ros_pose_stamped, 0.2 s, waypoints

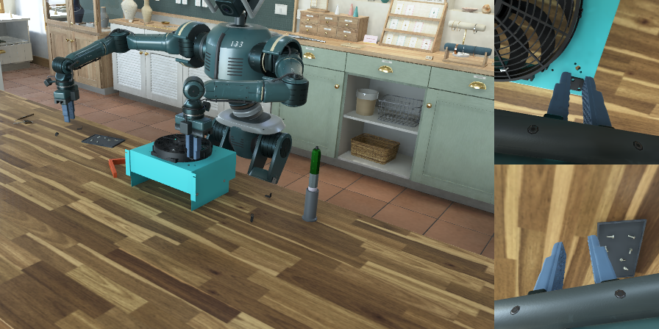R 441 -510 119, -6 -1 -100, -89 -44 6, 29. L 509 203 175, -1 0 -100, -1 100 0, 16. Base. Camera 1641 1207 770, -75 -53 -38, -59 80 5
right_pose: {position: {x: 0.4406, y: -0.5099, z: 0.1187}, orientation: {x: 0.850, y: -0.527, z: -0.021, w: 0.019}}
right_gripper: {position: 0.0286}
left_pose: {position: {x: 0.5088, y: 0.2029, z: 0.1751}, orientation: {x: 0.006, y: -1.000, z: 0.001, w: 0.006}}
left_gripper: {position: 0.0156}
base: {forward: 0.0000, left: 0.0000, turn_left: 0.000}

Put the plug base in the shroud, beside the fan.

right_pose: {position: {x: 0.4356, y: -0.5452, z: 0.1117}, orientation: {x: 0.736, y: -0.676, z: -0.016, w: 0.018}}
left_pose: {position: {x: 0.5086, y: 0.2039, z: 0.1741}, orientation: {x: 0.007, y: -1.000, z: 0.000, w: 0.006}}
left_gripper: {position: 0.0001}
